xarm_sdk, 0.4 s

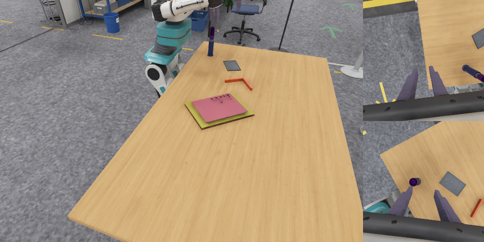R 288 123 280, 12 19 -97, 80 -61 -2, 60. L 400 436 288, 0 0 -100, 0 -100 0, 32. Base. Camera 647 -1538 783, -26 72 -64, 94 34 0
right.set_servo_cartesian([287.9, 123.5, 279.8, -179.0, -12.9, 52.5])
right.set_gripper_position(400)
left.set_servo_cartesian([400.2, 436.0, 288.1, 179.8, 0.2, 0.2])
left.set_gripper_position(211)
base.move(0.0, 0.0, 0.0)

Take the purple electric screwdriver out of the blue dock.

right.set_servo_cartesian([271.5, 173.0, 258.7, -180.0, -14.9, 60.0])
left.set_servo_cartesian([400.4, 458.2, 288.1, 180.0, 0.2, 0.2])
base.move(-0.1, 0.0, 0.0)
